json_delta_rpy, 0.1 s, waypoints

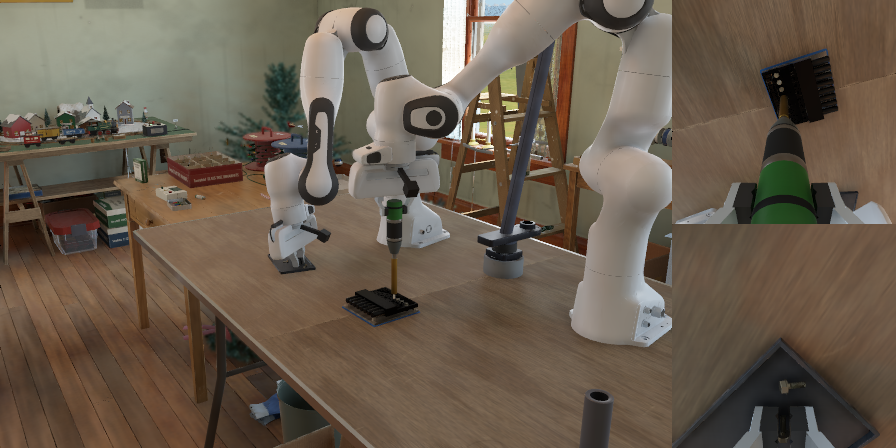R 424 -330 18, -9 15 -98, 85 53 0, 7. L 364 18 234, 0 1 -100, 96 -27 0, 35. Camera 1202 1146 635, -50 -82 -30, -85 52 -2

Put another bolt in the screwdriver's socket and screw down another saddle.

{"right": {"position": {"x": -0.1, "y": -0.2, "z": -0.6}, "rotation": {"roll": 0.0, "pitch": -0.3, "yaw": 0.4}, "grip": 0.00}, "left": {"position": {"x": -0.2, "y": 0.2, "z": -2.8}, "rotation": {"roll": 0.0, "pitch": -0.3, "yaw": 0.0}, "grip": 0.00}}
